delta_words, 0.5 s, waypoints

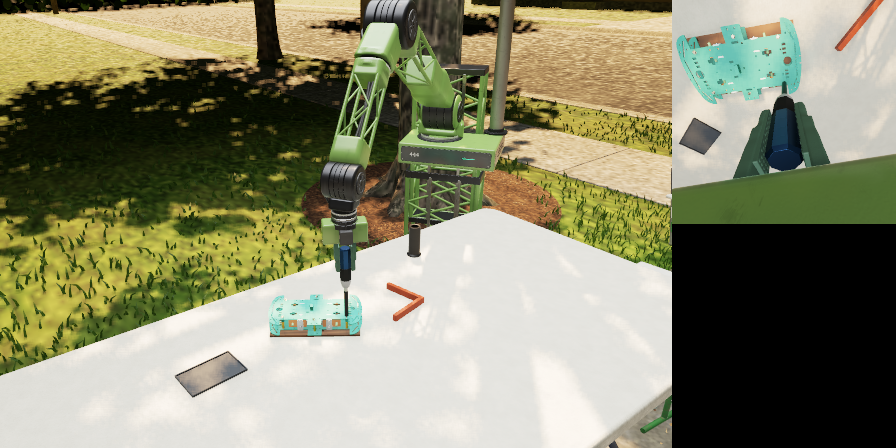R 7 692 1251, 0 100 1, 99 0 10, 28. Base. Camera 1641, -1 41 91, 100 2 0

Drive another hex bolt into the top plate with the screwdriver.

R right 2 down 5 near 2 tipaway 0 close 13
